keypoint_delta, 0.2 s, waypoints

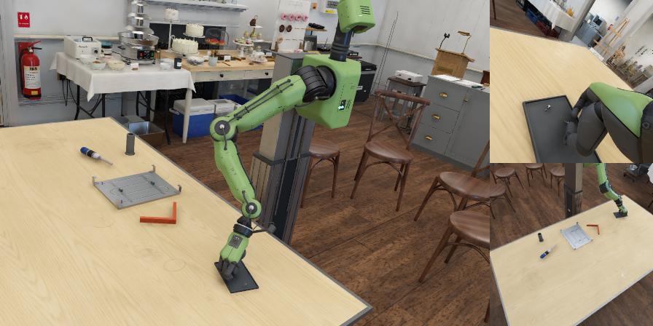R 90 889 1112, -2 100 -4, -45 -5 -89, 3, tips 17 34 106, 18 60 108, 6 44 74, -10 40 66. Base. Camera 1657, 6 40 91, 99 -15 0

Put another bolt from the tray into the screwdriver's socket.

R501504497497499498504500505t500500500i500500500m500500500r500500500 B500500500
